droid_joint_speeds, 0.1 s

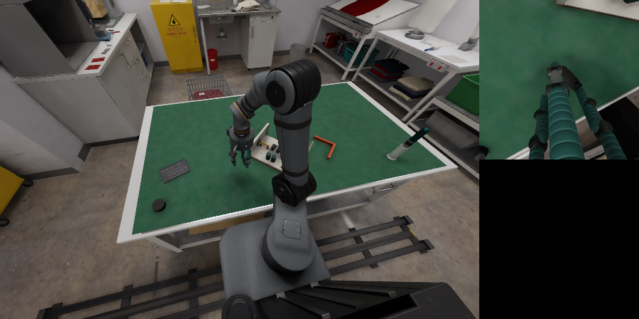R joints 23 -45 14 127 -12 45 4, 460 43 111, 0 0 -100, 11 -99 0, 56. Torso joints 680. Base. Camera 12 152 745, 58 -13 -80, -22 -98 0

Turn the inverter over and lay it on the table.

[-0.08, 0.01, 0.08, -0.04, 0.06, -0.06, 0.17, 0.62, 0.000, 0.000, 0.000, 0.00]
